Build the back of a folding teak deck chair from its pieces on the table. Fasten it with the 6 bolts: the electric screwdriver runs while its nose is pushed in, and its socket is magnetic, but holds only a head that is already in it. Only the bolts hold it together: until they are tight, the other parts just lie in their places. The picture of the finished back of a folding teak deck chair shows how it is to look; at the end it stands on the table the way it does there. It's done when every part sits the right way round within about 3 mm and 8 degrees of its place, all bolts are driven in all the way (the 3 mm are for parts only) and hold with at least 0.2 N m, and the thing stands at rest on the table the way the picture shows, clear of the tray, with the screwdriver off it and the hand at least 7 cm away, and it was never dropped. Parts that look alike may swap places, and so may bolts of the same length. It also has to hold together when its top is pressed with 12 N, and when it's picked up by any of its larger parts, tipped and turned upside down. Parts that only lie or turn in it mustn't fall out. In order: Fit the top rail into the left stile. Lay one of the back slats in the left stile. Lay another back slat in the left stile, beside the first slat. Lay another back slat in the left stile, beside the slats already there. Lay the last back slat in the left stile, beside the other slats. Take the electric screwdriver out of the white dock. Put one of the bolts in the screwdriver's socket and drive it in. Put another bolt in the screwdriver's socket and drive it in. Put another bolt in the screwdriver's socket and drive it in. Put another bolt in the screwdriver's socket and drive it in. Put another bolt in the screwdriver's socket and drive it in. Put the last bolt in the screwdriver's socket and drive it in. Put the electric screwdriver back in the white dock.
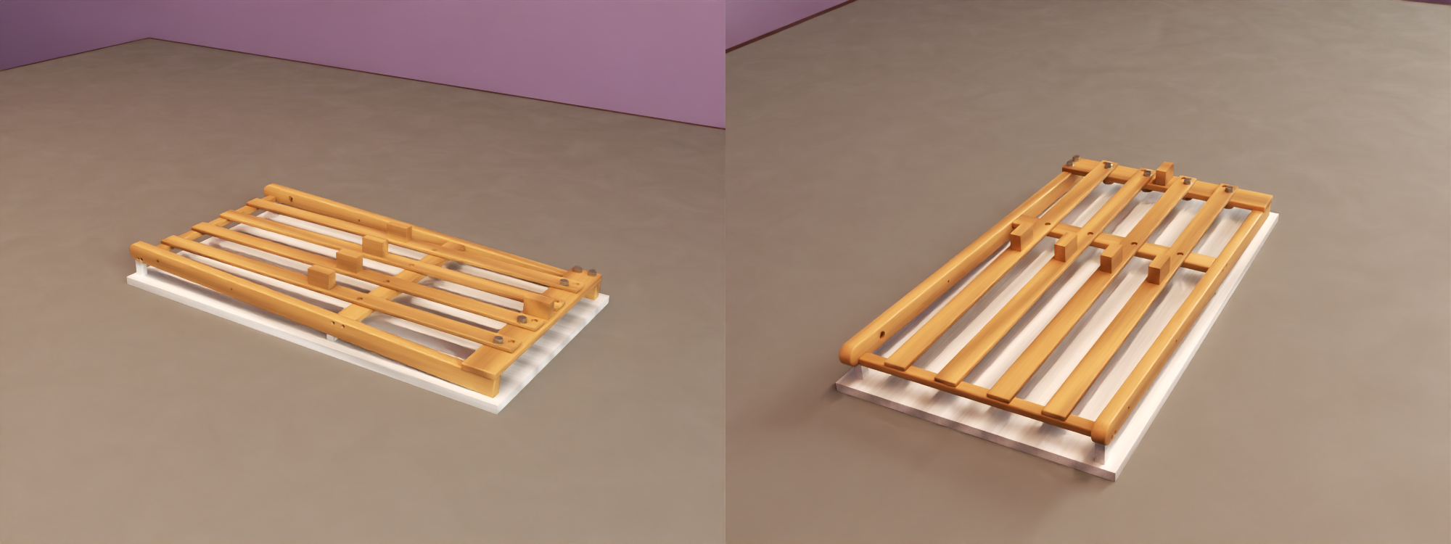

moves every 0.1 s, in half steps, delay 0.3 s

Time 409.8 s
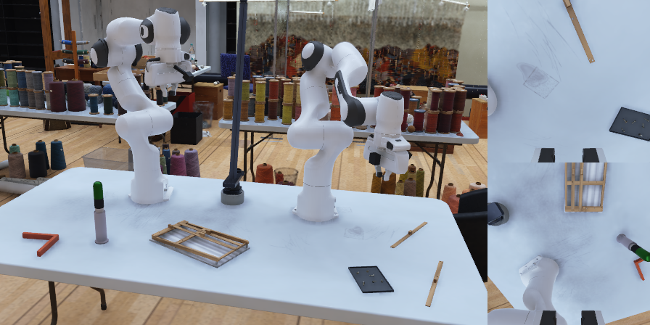C517 R436577697501600501440502420020e369548791 L627642667498600501541501409022e584551771

L580556550500464496500
L575554548501470497500
L569552546501480497500
L557542536499488498500
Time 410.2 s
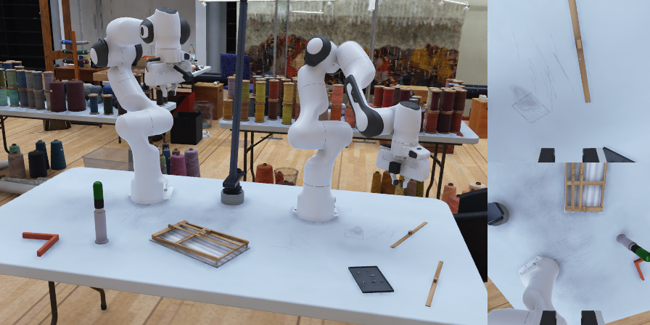C517 R436577697501600501440502420020e369548791 L645652676498600500563501422022e584545761

L540530525
L522514513
L509506505
L503500501
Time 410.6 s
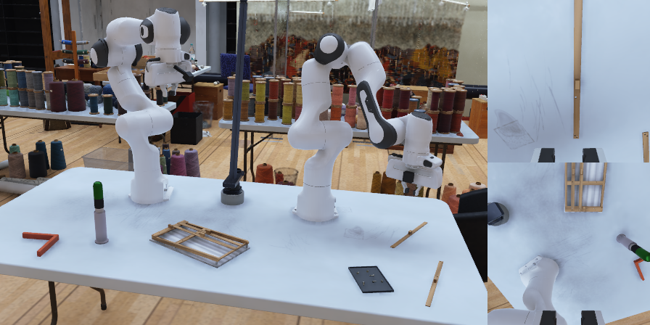C517 R436577697501600501440502420020e369548791 L659662685498600500574501433022e590540749

hold
hold
hold
hold
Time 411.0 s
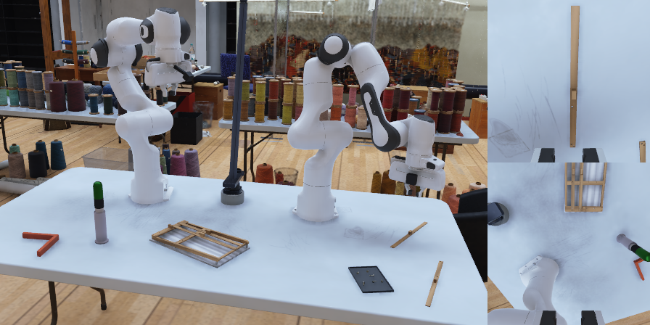C517 R436577697501600501440502420020e370548791 L661664687499600500575500434022e592540746

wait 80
R500492500 L499502492
R500480500 L498504477
R500460500 L495508455500496500500
R499440498 L494510429500492500500
R499418498 L492514409500490500500
R498402501 L490516397500488500500
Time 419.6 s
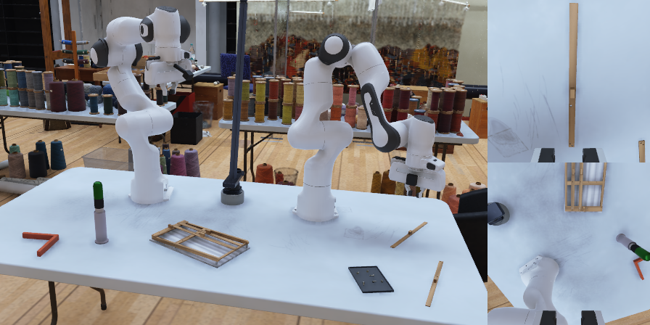C517 R436575697501600501440502420020e370547791 L661665685499600500575500434022e593539744

R499400503 L488518393500486500500
R500408500 L491518394499486498500
R502428499 L491518394499488498500
R501450497 L488518391500486500500
